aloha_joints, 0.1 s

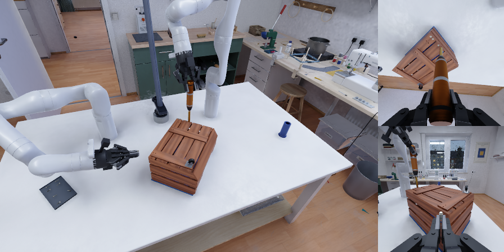R joints -67 78 -62 112 -17 50 122, 421 -222 183, 0 99 -15, 100 0 0, 2. L joints 55 -5 -19 107 28 75 91, 271 87 368, 49 6 -87, -13 99 -1, 31. Camera 1016 -216 807, -71 29 -64, 36 93 3
[0.963, -0.092, -0.330, 1.872, 0.493, 1.301, 1.589, 0.36, -1.166, 1.358, -1.088, 1.951, -0.295, 0.871, 2.134, 0.03]

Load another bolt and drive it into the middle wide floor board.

[0.962, -0.085, -0.328, 1.876, 0.488, 1.301, 1.593, 0.01, -1.165, 1.358, -1.087, 1.951, -0.295, 0.872, 2.133, 0.02]
